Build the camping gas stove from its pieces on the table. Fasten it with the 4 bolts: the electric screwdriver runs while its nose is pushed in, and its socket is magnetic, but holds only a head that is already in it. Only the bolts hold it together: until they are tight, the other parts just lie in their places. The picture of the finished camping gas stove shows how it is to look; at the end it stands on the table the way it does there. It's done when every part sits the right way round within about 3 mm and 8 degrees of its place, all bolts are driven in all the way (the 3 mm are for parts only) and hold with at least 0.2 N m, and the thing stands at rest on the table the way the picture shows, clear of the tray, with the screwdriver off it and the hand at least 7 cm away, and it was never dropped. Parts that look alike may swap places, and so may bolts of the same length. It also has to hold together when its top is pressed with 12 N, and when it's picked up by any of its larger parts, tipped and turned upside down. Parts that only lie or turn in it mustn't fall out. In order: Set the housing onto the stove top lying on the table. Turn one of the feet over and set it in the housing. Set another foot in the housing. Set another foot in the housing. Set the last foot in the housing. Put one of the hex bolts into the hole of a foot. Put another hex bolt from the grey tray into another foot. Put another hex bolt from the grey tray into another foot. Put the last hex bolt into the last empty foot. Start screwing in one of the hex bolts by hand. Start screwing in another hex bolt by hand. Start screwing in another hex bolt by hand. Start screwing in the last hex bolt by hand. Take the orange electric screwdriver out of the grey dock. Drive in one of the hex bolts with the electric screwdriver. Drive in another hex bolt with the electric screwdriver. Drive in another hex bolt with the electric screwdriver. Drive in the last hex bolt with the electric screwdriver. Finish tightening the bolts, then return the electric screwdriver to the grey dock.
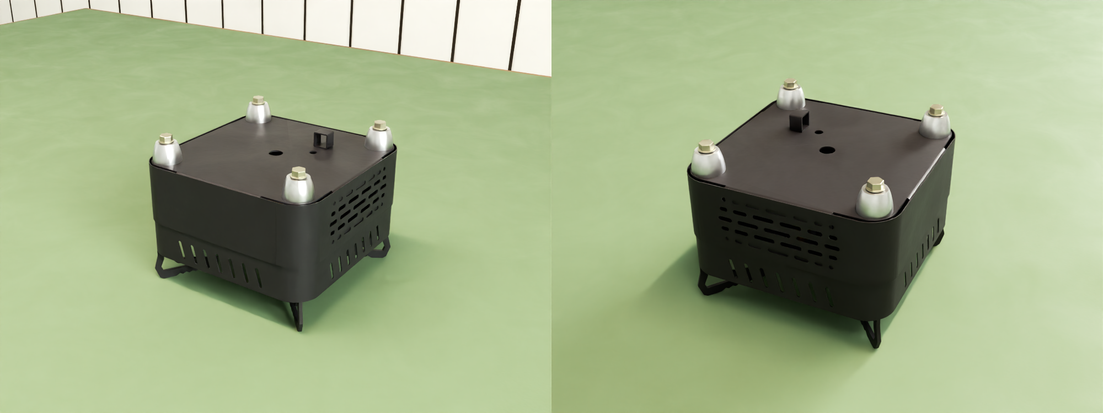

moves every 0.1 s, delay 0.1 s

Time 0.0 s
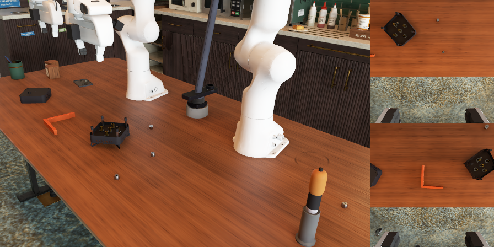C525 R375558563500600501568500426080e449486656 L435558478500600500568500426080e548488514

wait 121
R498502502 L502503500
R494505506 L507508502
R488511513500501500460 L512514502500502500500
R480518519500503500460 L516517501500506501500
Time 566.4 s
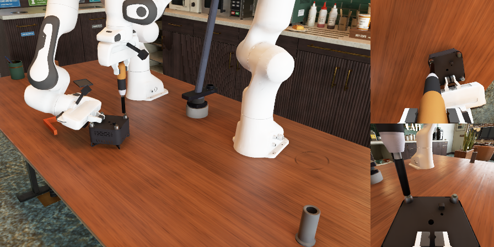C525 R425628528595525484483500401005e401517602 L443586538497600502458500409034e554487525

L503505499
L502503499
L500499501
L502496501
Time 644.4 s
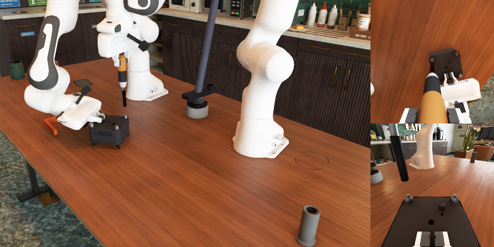C525 R425628528595525484483500401005e401517602 L444578537497600502458500409034e558486526

hold
hold
R500504501 L500495498
R499501502 L501489494
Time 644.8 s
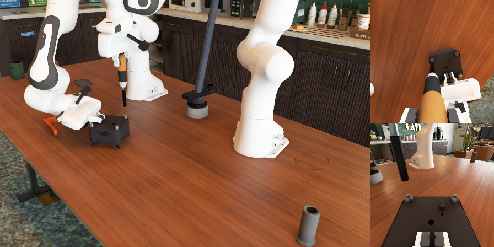C525 R425628528595525484483500401005e401517602 L444578537497600502458500409034e558486526

R497497502501500501525 L504485483
R495491501 L508485469500499500500
R490482501 L510487457500498500500
R482476503 L511490452500497500500
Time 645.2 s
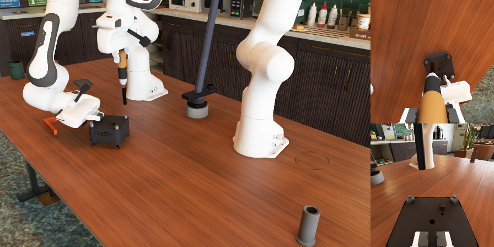C525 R424625529595526484483501401017e401516603 L447573528496600502459500409034e563486526

R471475504500500501500 L512494450500496500500
R463478505500500502500 L513497449500496500500
R457482507500500503500 L514500450500496500500
R456483509500499503500 L514500450499495500500
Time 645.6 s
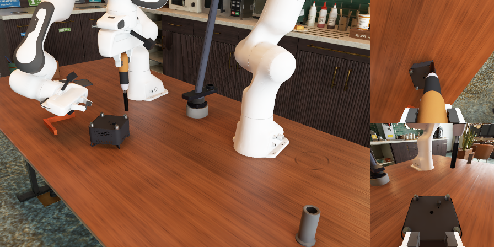C525 R408615531594529484483500401030e401511610 L453571503496600502464501407034e568486526

R456483509500499503500 L513499450499495500500
R456483508501500502500 L513498450500496499500
R461485506501500502500 L513498450500496499500
R469489504500500502500 L515499450499496500500
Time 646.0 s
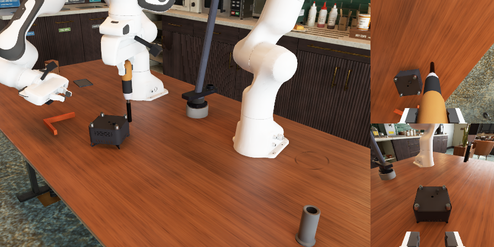C525 R389607535593533484483500401030e397511613 L459570482496600502470501405034e568486524

R480492502 L518499451499496500500
R487495502500500500500 L520498452500495500500
R493498502 L522498453500495500500
R497499501 L525498454499496500500
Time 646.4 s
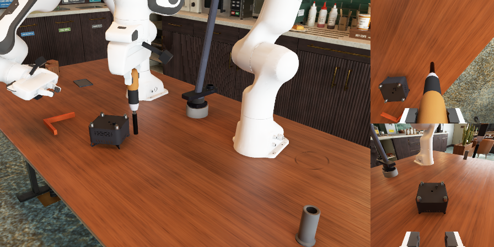C525 R383605536593534484483500401030e396512614 L466570463496600502476501403034e568486522

R499500500 L529498457499496500500
L532499460500495500500
L534500462500495500500
L535502464500496500500
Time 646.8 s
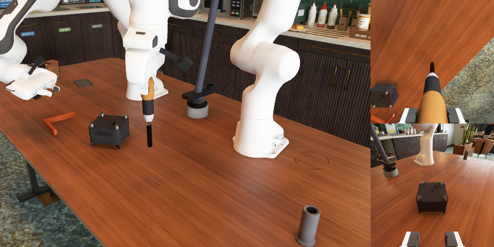C525 R382605536593534484483500401030e395512614 L481570443496600501483501402034e569486520

L538502466499496500500
L541501469499496500500
L544500471500496500500
L546501473500495500500
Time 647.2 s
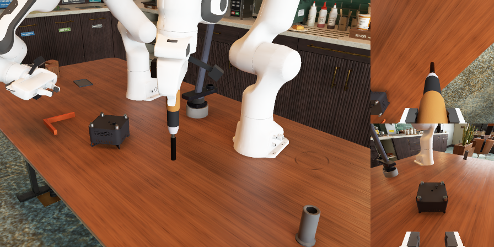C525 R382605536593534484483500401030e395512614 L499571429495600501488500401034e572486520

L547501476500495500500
L547500480500496499500
L549499482500496499500
L550499483499495500500
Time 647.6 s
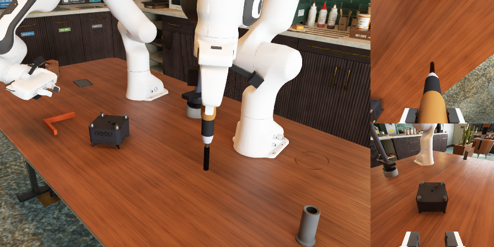C525 R382605536593534484483500401030e395512614 L517572421495600501494500400034e575487521

L550500484499495500500
L549500487500496500500
L549501488500496499500
L549501487500496499500
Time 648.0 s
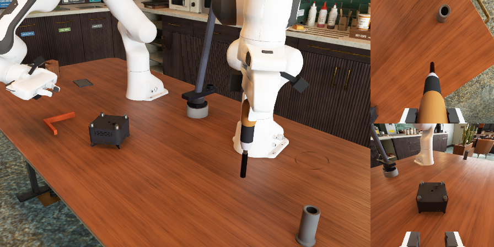C525 R382605536593534484483500401030e395512614 L541572414495600500501500400034e579487524

L549503487500496500500
L550505489500495500500
L549508489500496500500
L547511488500497500500
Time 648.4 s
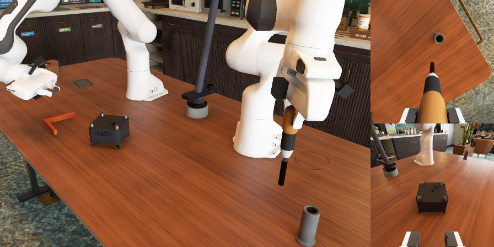C525 R382605536593534484483500401030e395512614 L563575409495600500507500400034e580487523

L539518489500497499500
L527528493
L514539496
L505546498
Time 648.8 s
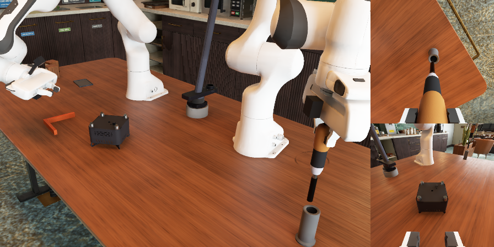C525 R382605536593534484483500401030e395512614 L575584406495600500509500400034e578487517

L500544499
L499536499
L499527500
L499521500
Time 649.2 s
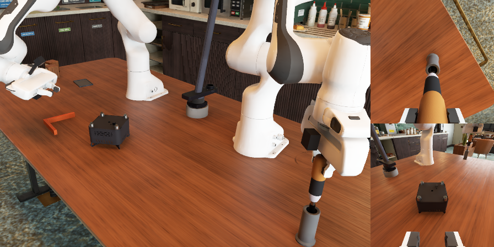C525 R383605536593534484483500401030e396512614 L576602405495600500509500400034e571487504

L499515500
L499511501
L500508501
L500505500
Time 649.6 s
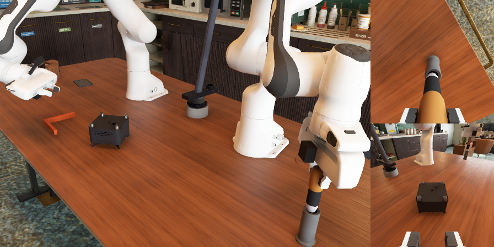C525 R382605536593534484483500401030e395512614 L576608405495600499510500400034e568488500

L499503500
L499503501
hold
hold
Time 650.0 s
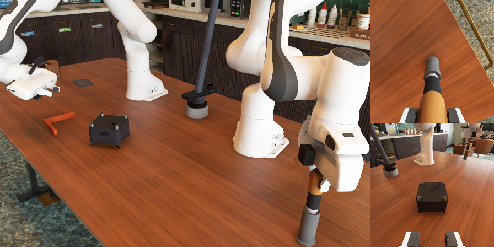C525 R382605536593534484483500401030e395512614 L576609405496600499509499400034e567488499

L499501501
hold
hold
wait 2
L499501501501500501522
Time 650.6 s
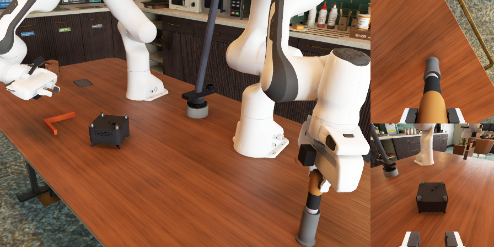C525 R382605536593534484483500401030e395512614 L576609405496600499509499400034e567488499

hold
L499501501
hold
L500499500
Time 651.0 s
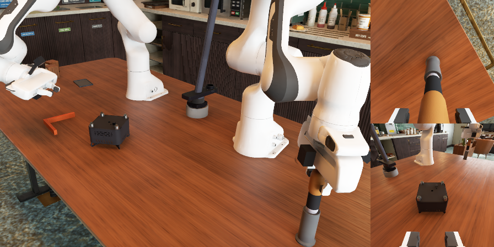C525 R382605536593534484483500401030e395512614 L576610405495600500509500400056e567488499

L500496500
L500490499
L501482499
L501474499
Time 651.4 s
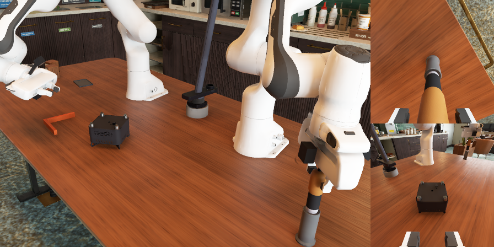C525 R382605536593534484483500401030e395512614 L576607405495600500510500400056e568488500

L501470499
L501470499
L501476499
L501484500
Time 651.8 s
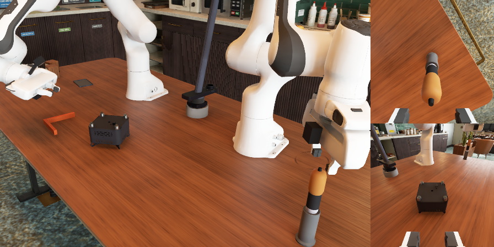C525 R382605536593534484483500401030e395512614 L576593405495600499510500400056e574487510

L500493500
L500497500
hold
hold
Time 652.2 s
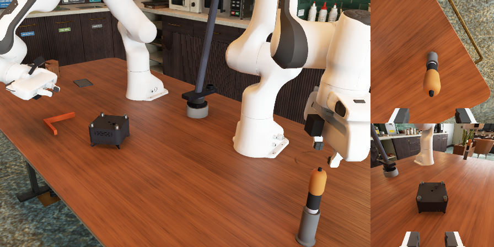C525 R383605536593534484483500401030e395512614 L576591405495600500510500400056e575487511

hold
hold
hold
hold
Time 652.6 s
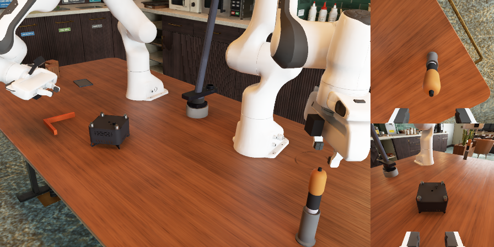C525 R382605536593534484483500401030e395512614 L576591405495600500510500400056e575487511

hold
hold
hold
hold
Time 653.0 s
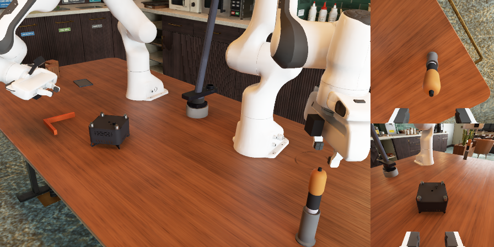C525 R382605536593534484483500401030e395512614 L576591405495600500510500400056e575487511

done
